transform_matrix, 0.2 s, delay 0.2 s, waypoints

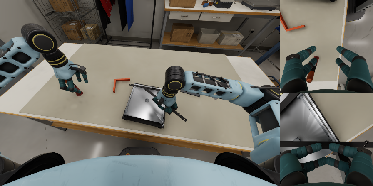R 355 -125 147, -1 -1 -100, -73 -68 1, 12, tips 19 -16 108, 19 12 108, -19 5 107, -19 -5 107. L 422 303 251, 0 1 -100, -98 18 0, 50, tips 19 33 131, 19 -33 131, -19 -33 131, -19 33 131. Base. Head 0 55. Camera 125 0 610, 57 0 -82, 0 -100 0
right matrix: 0.681 -0.733 -0.005 0.355 -0.733 -0.680 -0.011 -0.125 0.004 0.011 -1.000 0.147; gripper: 0.012; thumb: 0.019 -0.016 0.108; index: 0.019 0.012 0.108; middle: -0.019 0.005 0.107; ring: -0.019 -0.005 0.107
left matrix: -0.176 -0.984 0.000 0.422 -0.984 0.176 0.007 0.303 -0.007 0.001 -1.000 0.251; gripper: 0.050; thumb: 0.019 0.033 0.131; index: 0.019 -0.033 0.131; middle: -0.019 -0.033 0.131; ring: -0.019 0.033 0.131
base: 0.000 0.000 0.000
head: -0.001 0.961

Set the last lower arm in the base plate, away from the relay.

right matrix: 0.947 -0.322 -0.003 0.319 -0.322 -0.947 -0.007 -0.057 0.000 0.008 -1.000 0.143; gripper: 0.000; thumb: 0.019 -0.007 0.102; index: 0.019 -0.001 0.098; middle: -0.019 -0.005 0.098; ring: -0.019 0.005 0.098
left matrix: -0.177 -0.984 0.001 0.422 -0.984 0.177 0.000 0.304 0.000 -0.001 -1.000 0.251; thumb: 0.018 0.033 0.131; middle: -0.019 -0.034 0.131
base: 0.000 -0.001 0.000
head: -0.011 0.960
